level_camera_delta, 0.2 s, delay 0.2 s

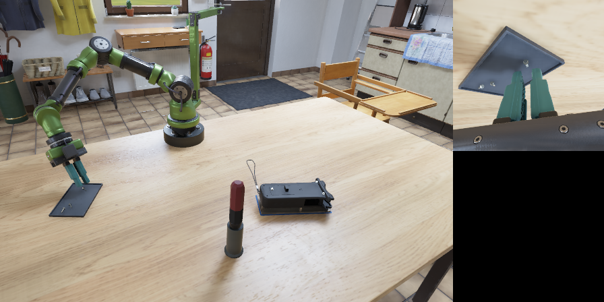R -430 547 705, 43 84 -34, 63 -1 77, 12. Camera 584, 2 52 86, 100 -3 0

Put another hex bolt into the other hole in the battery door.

R495491505479498474500
